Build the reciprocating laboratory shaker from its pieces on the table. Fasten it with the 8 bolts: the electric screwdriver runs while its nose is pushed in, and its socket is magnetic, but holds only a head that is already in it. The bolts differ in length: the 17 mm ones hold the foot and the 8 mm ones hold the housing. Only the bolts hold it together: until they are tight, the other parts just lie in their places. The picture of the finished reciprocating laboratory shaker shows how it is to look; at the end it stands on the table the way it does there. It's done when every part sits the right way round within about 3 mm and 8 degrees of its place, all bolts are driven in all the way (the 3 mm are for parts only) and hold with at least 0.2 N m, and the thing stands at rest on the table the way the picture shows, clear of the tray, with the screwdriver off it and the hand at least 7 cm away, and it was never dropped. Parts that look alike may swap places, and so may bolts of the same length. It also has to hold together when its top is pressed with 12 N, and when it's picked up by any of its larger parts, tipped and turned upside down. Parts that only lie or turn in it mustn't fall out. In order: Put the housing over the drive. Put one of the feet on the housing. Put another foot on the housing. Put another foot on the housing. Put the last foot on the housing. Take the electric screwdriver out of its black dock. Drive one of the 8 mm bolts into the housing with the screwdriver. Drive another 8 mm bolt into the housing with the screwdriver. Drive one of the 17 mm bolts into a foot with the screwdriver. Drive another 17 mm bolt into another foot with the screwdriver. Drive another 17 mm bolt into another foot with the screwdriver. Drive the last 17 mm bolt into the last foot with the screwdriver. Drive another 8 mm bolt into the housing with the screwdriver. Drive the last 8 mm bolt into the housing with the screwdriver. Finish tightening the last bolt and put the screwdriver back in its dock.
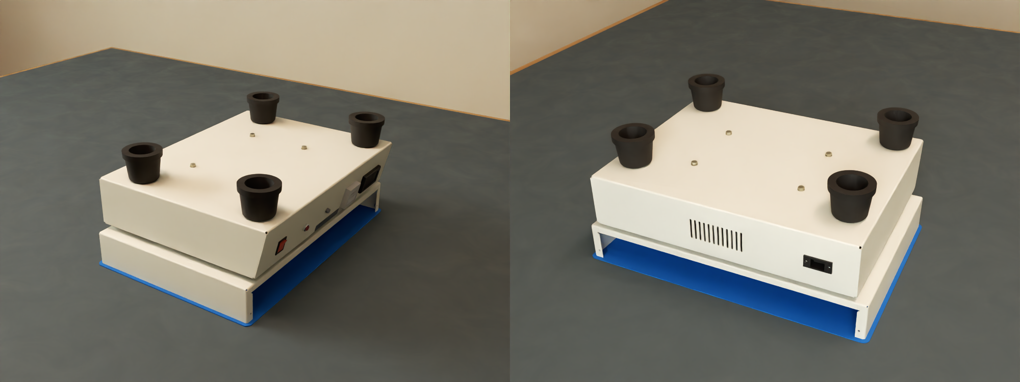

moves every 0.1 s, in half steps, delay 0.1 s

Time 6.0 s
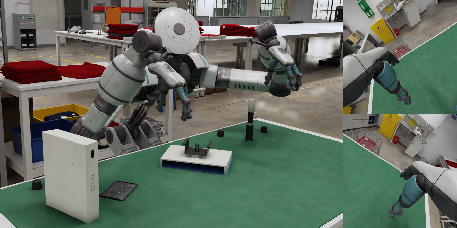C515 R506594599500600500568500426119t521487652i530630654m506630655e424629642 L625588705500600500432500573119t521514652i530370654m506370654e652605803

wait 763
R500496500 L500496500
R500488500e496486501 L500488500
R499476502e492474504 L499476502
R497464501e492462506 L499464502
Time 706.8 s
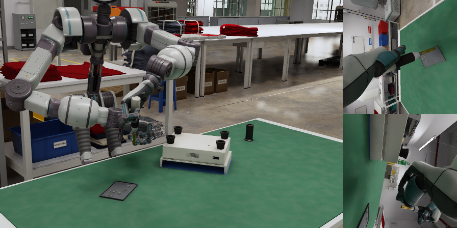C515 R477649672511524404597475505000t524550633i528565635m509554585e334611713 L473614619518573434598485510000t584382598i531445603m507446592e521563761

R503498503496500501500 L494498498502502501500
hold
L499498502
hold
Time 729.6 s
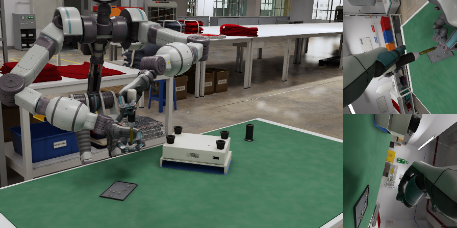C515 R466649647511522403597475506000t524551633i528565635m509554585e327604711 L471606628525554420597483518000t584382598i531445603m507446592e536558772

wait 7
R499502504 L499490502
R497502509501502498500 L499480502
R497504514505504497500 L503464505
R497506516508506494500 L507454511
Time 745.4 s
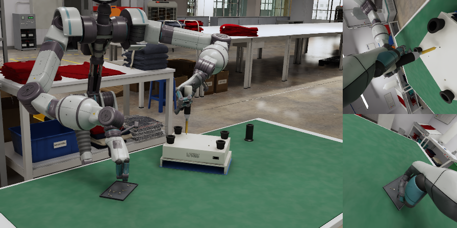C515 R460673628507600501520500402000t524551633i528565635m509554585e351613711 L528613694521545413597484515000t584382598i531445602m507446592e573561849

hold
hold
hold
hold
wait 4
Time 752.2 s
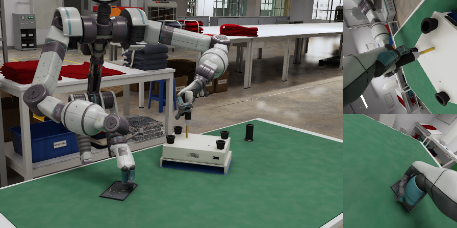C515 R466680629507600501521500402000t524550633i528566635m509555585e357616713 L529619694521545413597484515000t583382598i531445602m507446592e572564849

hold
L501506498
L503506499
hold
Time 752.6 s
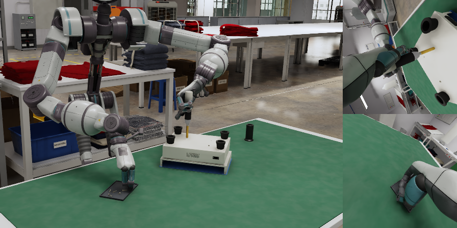C515 R466680629507600501521500402000t524550633i528566635m509555585e357616713 L529619694521545413597484515000t583382598i531445602m507446592e572564848

R500498500 L502506501
R500494500 L499506502
R500488500 L497506501
R500484500
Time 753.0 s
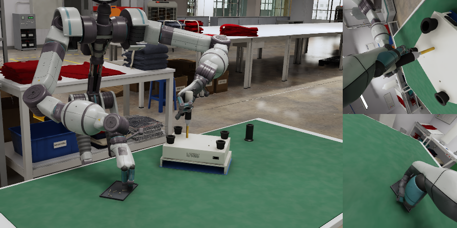C515 R465679629507600501521500402000t524550633i528566635m509555585e356616712 L529619694521545413597484515000t583382598i531445602m507446592e572564849

R494478498e491486490 L498506499
R487476496 L499506497
R479474493 L499506496
R474482495 L501508496
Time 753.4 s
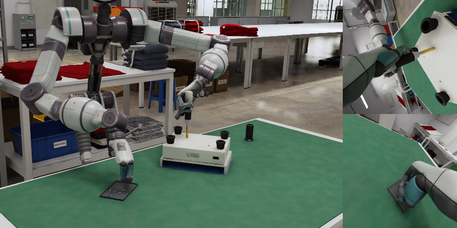C515 R462674628507600501521500402000t524550633i528566635m509555585e353613711 L529619694521545413597484515000t584382598i531445602m507446592e572564848

R480488495
L502506501
R500500500
hold
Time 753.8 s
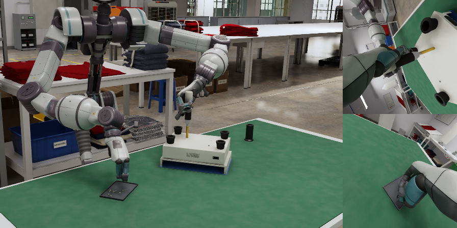C515 R461673628507600501521500402000t524550633i528566635m509555585e351613711 L529620694521545413597484515000t584382598i531445602m507446592e572564849

L500506500
L498506499
hold
hold
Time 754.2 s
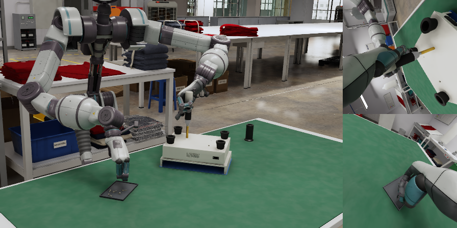C515 R461672628507600501521500402000t524550633i528566635m509555585e351613711 L529620694521545413597484515000t584382598i531445602m507446592e572564849

hold
hold
L500506500
hold
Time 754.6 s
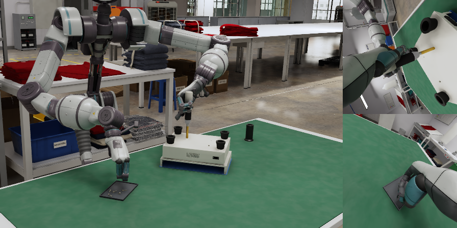C515 R461672628507600501521500402000t524550633i528566635m509555585e351613711 L529620694521545413597484515000t584382598i531445602m507446592e572564849

hold
L499506497i501501494
Lm500499493
hold
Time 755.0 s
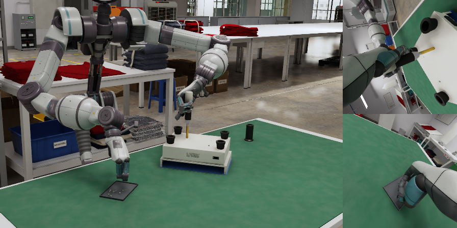C515 R461672628507600501521500402000t524550633i528566635m509555585e351613711 L529620694521545413597484516000t583382598i531446602m507447592e572564848

L500506500
Li500500493
hold
hold
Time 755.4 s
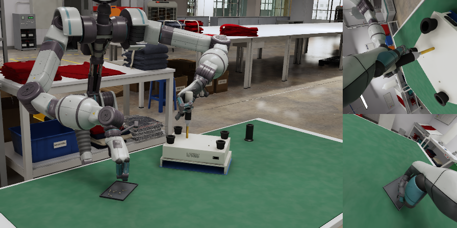C515 R461672628507600501521500402000t524550633i528566635m509555585e351613711 L529620694521545413597484515000t583382598i531447602m507448591e572564849

L501506498
hold
hold
L501508498
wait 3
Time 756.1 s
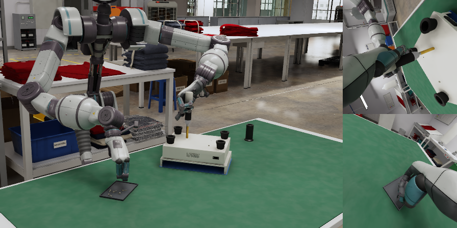C515 R461672628507600501521500402000t524550633i528566635m509555585e351613711 L529620694521545413597484515000t583382598i531447602m507448591e572565848

hold
hold
hold
hold
L500508500
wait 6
L500506500
hold
L498502499
L498498499498500499500
L500498500
L500498500
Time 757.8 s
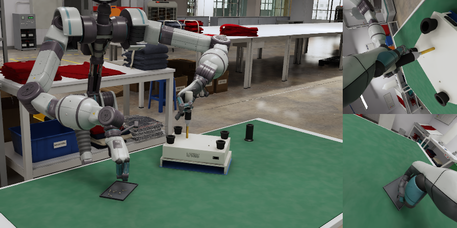C515 R461672628507600501521500402000t524550633i528566635m509555585e351613711 L529619694521545413597483515000t584382598i531447602m507448591e572564849

L500500500500500500500
hold
hold
hold
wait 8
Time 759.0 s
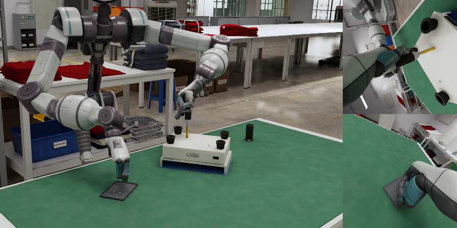C515 R461672628507600501521500402000t524550633i528566635m509555585e351613711 L529619694521545413597483515000t584382598i531446602m507448591e572564849

hold
hold
Ri500498499
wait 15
L498502499
L498504499498500499500
L498508499
L498512499497500497500
L500510500
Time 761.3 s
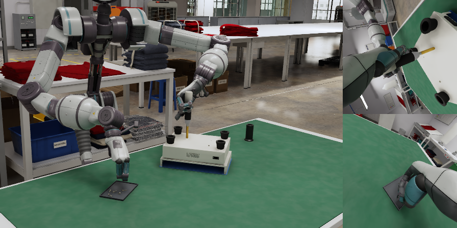C515 R461672628507600501521500402000t524550633i528566635m509555585e351613711 L528620694522545413597483515000t583382598i531447602m507448591e572564849

L500508500
hold
Li500501493
hold
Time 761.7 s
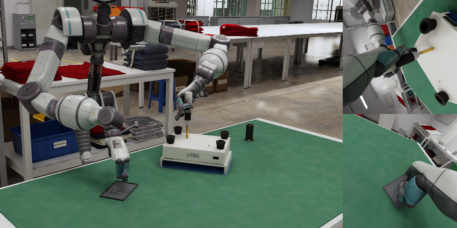C515 R460672628507600501521500402000t524550633i528566635m509555585e351613711 L528620694522545413597482515000t583382598i531447601m507448591e572564848

hold
L501508498
hold
hold
hold
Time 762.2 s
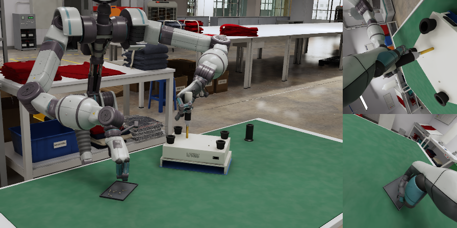C515 R461672628507600501521500402000t524550633i528566635m509555585e351613711 L528620694522545413597482515000t583382598i531447601m507448591e572564848

L501504498
L498500499498500499500e502494501
L498498499
L500498500
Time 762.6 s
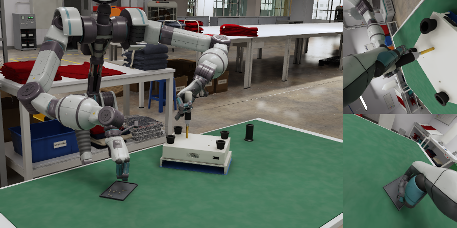C515 R461673628507600501521500402000t524550633i528566635m509555585e351613711 L528620694522545413597482515000t583382598i531447601m507448591e572563848

L500498500
hold
hold
L500502500500500500500
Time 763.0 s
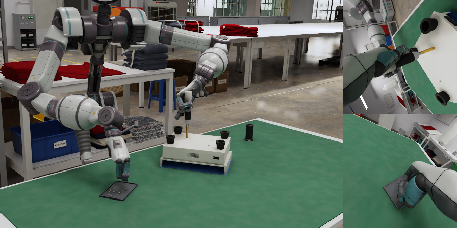C515 R461672628507600501521500402000t524550633i528566635m509555585e351613711 L528619694522545413597482515000t584382598i531447601m507448591e572563848

hold
hold
hold
hold
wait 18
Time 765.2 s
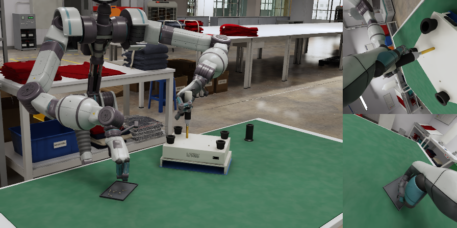C515 R461672628507600501521500402000t524550633i528566635m509555585e351613711 L528619694522545413597482515000t584382598i531447601m507448591e572563848

hold
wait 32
R502496501499500502500
R501490503497498501500
R504482508494494504500
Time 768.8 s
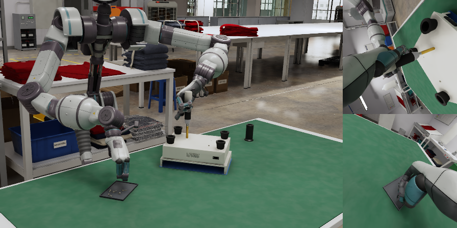C515 R461671628507600501521499402000t524550633i528566635m509555585e351613711 L528619694522545413597482515000t584382598i531447601m507448591e572563848

R506480513489492507500
R509478522484486511500 L501498498
R511480531478482514500 L501496498
R513482536475480517500 L501490498500500500500
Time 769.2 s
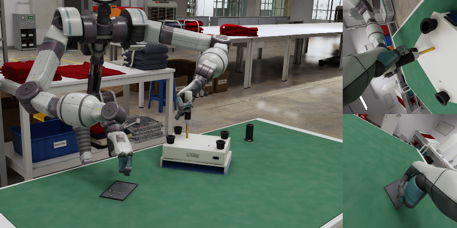C515 R462667631500599490530490405000t524550633i528566635m509555585e348612711 L528619694522545413597482515000t584382598i531447601m507448591e572563848

R517486537475478517500 L500482500
R515486537475478519500e490492499 L499470497502500501500
R512484538473478518500 L495462496m500499493
R512486538473478518500 L486464485504500501500
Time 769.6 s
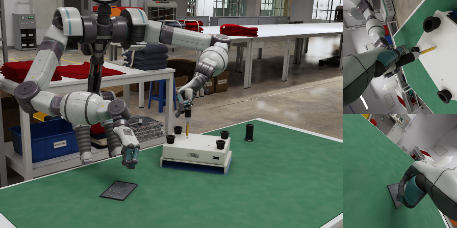C515 R465663639490594468548476416000t524550633i528566635m509555585e346611710 L528613693522545413597482515000t584382598i531447601m507448591e573561848

R512490538475478517500 L474468470506500500500
R513490536475478517500 L460474449508500501500e493478432
R511490535473478518500 L447482431512500502500
R511492537473478518500 L438490422514500503500
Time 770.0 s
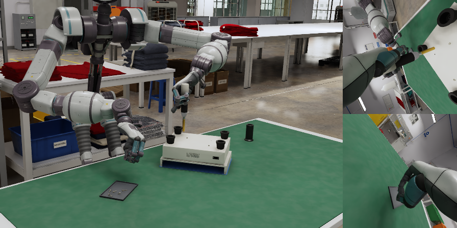C515 R467660645486586451562469428000t524550633i528566635m509555585e344611711 L521610684521549415597482514000t584382598i531447601m507448591e571558836

R509492537473476516500 L435494417515500501500e472486389
R511490535473476516500 L435498417515500501500
R511488535473478518500e493492496 L433498416512500502500e461486392
R512488538473478518500 L433500418512500502500
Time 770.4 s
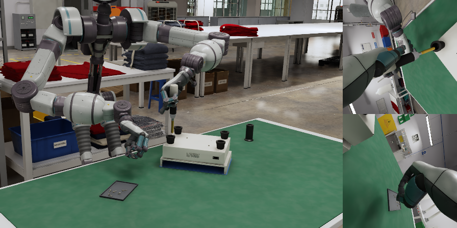C515 R469658652485573433576465446000t524550633i528566635m509555585e342611711 L507610667520557420598482512000t584382598i531447601m507448591e565556813

R511490535475478519500 L433496416512500502500
R511490535475478517500 L435494417515500501500e444490397
R509488535473478516500 L437494417515500501500
R509488537473478516500e491490495 L437496417512500502500e433490404
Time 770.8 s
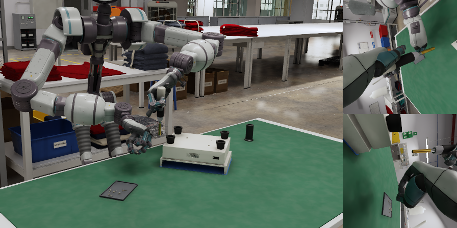C515 R472655658489557419588467465000t524550633i528566635m509555585e341610710 L495609649519564425598482510000t584382598i531447601m507448591e554555792

R509488535473478518500 L435498417512500502500
R510490533473478518500 L436502415512500502500
R509492535473478518500 L434512414515500501500e409504406
R508492532473478516500 L438520422513500500500
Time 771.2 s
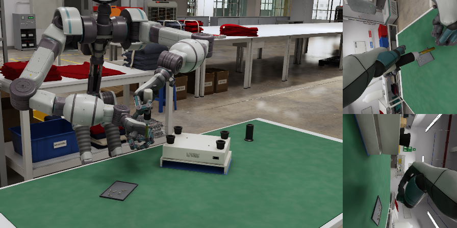C515 R474652665496539408595474485000t524550633i528566635m509555585e339608709 L482611632518570431598482508000t584382598i531447601m507448591e537555772

R508490532473476516500e489484494 L445518431510500501500
R507490528475478517500 L460516449508498501500
R508492526478482516500 L475508466
R506498521484486511500 L489506484
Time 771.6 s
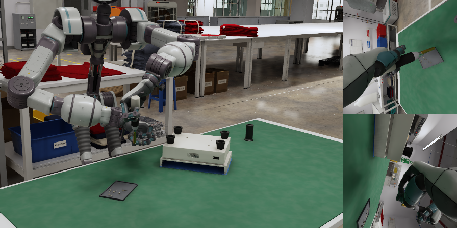C515 R476649671507522403599484504000t524550633i528566635m509555585e337605708 L473614620518574435598482507000t584382598i531447601m507448591e522557760

R506494513489490507500 L497502495502500501500
R504496506494494504500
hold
L499500502500500500500
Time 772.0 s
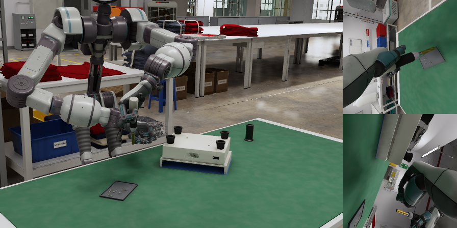C515 R477649672511517402599488509000t524550633i528566635m509555585e337605708 L473615620518574435598482507000t584382598i531447601m507448591e521558760

hold
R499498502
hold
hold
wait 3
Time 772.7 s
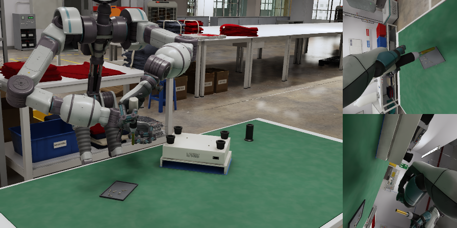C515 R477648672511517402599488509000t524550633i528566635m509555585e337605708 L472615620518574435598482507000t584382598i531447601m507448591e521558760

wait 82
R499500497 L499496502500502500500
R495500490 L497494503500506500500
R490500480 L494494504497510501500
R485498470e487484494 L490494505495512503500
R482500458 L489494507495512503500
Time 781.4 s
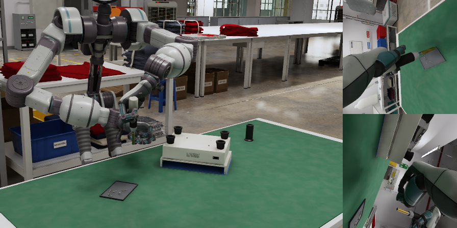C515 R475648670511517402599488509000t524550633i528566635m509555585e335603708 L471614620515573433598483503000t584382598i531447601m507448591e522560761

R482502447 L490492505496512501500
R481504443 L492494504497510501500
R479500442
R479500442e485480493
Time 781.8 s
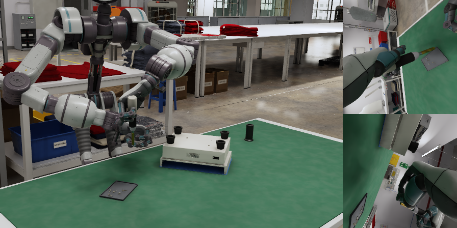C515 R472649659511517402599488509000t524550633i528566635m509555585e332600707 L469613621509570429599484496000t584382598i531447601m507448591e522562761

R480500447 L499498502
R485500457
R491504471
R495502484
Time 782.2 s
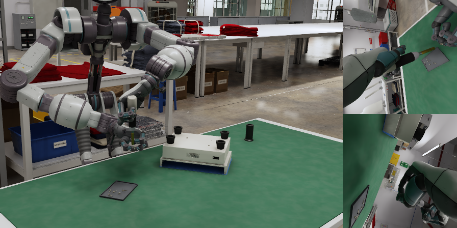C515 R468649648511517402599488509000t524550633i528565635m509555585e330598706 L469613621509570429599484496000t584382598i531447601m507448591e522562761

hold
hold
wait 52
L499500502
L497506503501502498500
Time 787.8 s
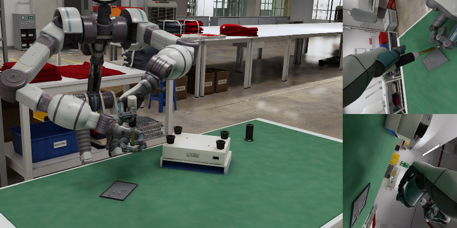C515 R468649648511517402599488509000t524550633i528565635m509555585e330598706 L469613621509570429599484496000t584382598i531447601m507448591e522562761

L495512503503502497500e497496497
L492514504503504497500
L495512503
L497510503503502499500
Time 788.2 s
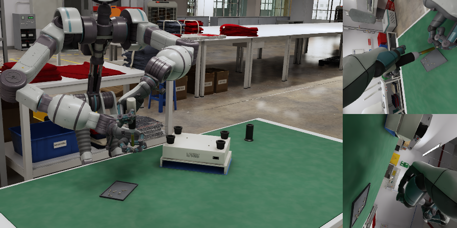C515 R468650648511517402599488509000t524550633i528565635m509555585e330598706 L468616621509571430598482494000t584382598i531447601m507448591e522562761

R500498500 L499508502
L499508502
L501506503
L501502504498500499500
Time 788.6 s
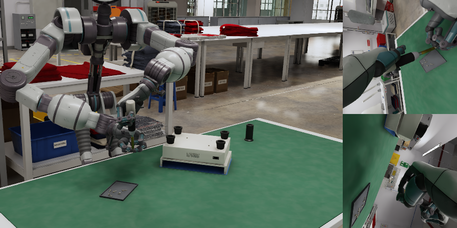C515 R468649647511517402599488509000t524550633i528565635m509555585e330598706 L468619621509571430598482493000t584382598i531447601m507448591e521563761

L499498508496502499500
L494496513495508503500
L493494515492510504500
L501492517490498499500e530494523
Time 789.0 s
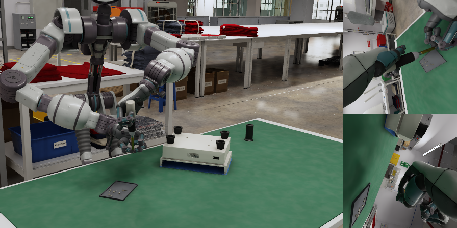C515 R468649648511517402599488509000t524550633i528565635m509555585e330598706 L467618623505568427598482490000t584382598i531447601m507448591e524566763

L507488517485482493500
L509484522484474492500
L505486529481478494500e545450530
L499488529482496498500
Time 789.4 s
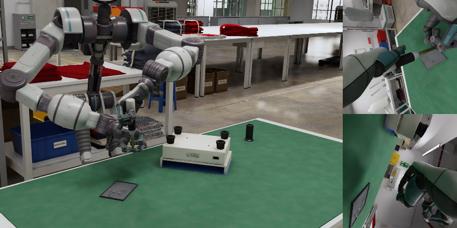C515 R468649647511517402599488509000t524550633i528566635m509555585e330598706 L469616626517560422597477504000t584382598i531447601m507448591e533558769

R500498500 L492488525483512501500
L495498515491514501500
hold
L500494500
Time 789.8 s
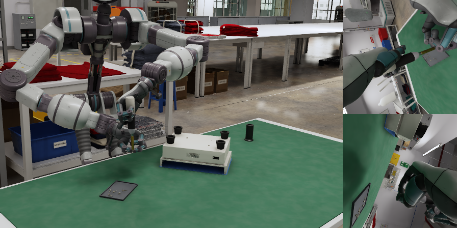C515 R468649648511517402599488509000t524550633i528566635m509555585e330598706 L468614630514551415597477502000t584382598i531447601m507448591e537560773

L497494501500500500500e504492501
L498490506497500501500
L500486506497500501500
L500482506
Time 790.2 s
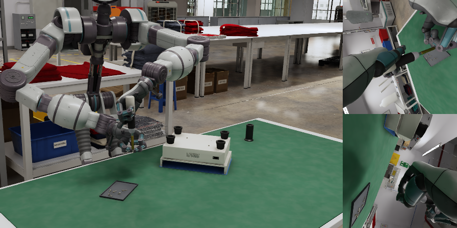C515 R468649647511517402599488509000t524550633i528566635m509555585e330598706 L468613630514550414597477503000t584382598i531447601m507448591e538559773

Rt500501500 L497480503498500499500
L497474503
L497466501
Rt500502499 L499466502e502478501
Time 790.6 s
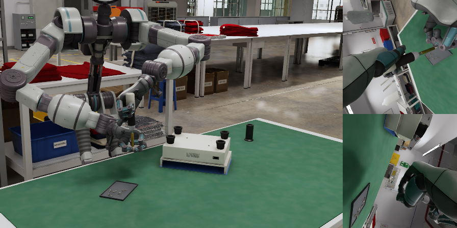C515 R468649647511517402599488509000t524550633i528565635m509555585e330598706 L467607631514548413597477503000t584382598i531447601m507448591e539556774

Ri500499500 L499478502
L499488502
Rt501501499
hold
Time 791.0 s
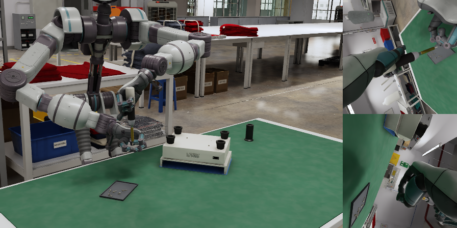C515 R468649648511517402599488509000t524550633i528565635m509555585e330598706 L467605631514548413597477503000t584382598i531447601m507448591e539555774

hold
Rt500502499
hold
hold
hold
